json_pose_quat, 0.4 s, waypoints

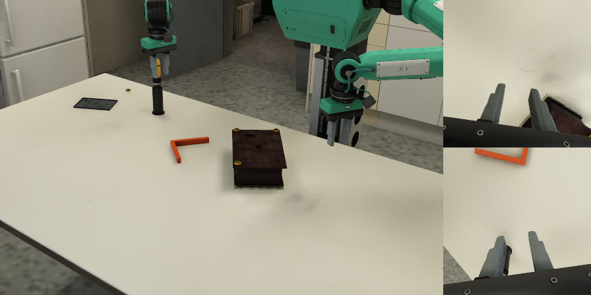R 460 -393 224, -1 1 -100, 96 -28 -1, 32. L 486 285 182, 1 0 -100, 87 -50 1, 34. Base. Camera 1791 862 860, -71 -53 -45, -60 80 1
{"right": {"position": [0.460, -0.393, 0.224], "rotation": [0.005, -0.800, -0.600, 0.001], "gripper": 0.032}, "left": {"position": [0.486, 0.285, 0.182], "rotation": [0.004, 0.866, 0.501, 0.003], "gripper": 0.034}, "base": [0.000, 0.000, 0.000]}

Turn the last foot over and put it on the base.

{"right": {"position": [0.477, -0.537, 0.206], "rotation": [0.023, -0.916, -0.396, -0.059]}, "left": {"rotation": [0.004, 0.866, 0.501, 0.002]}}
